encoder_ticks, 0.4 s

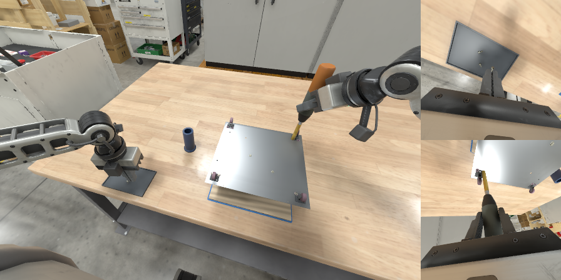R joints 64 42 -54 105 59 -72 22, 557 -128 241, 58 35 -74, -53 85 0, 34. L joints 20 75 -41 120 -112 79 54, 328 335 45, 2 -2 -100, 24 -97 2, 2. Torso joints 393. Base. Head 16 46. Camera 119 22 507, 67 19 -72, 27 -96 0
2774,2525,1434,3247,2718,1228,2299,34,2277,2905,1584,3418,770,2945,2658,2,393,0,0,2048,2226,2570

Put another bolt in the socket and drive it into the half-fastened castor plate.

2819,2445,1418,3288,2685,1145,2400,0,2246,2954,1601,3448,793,2806,2554,0,393,0,0,2048,2228,2570
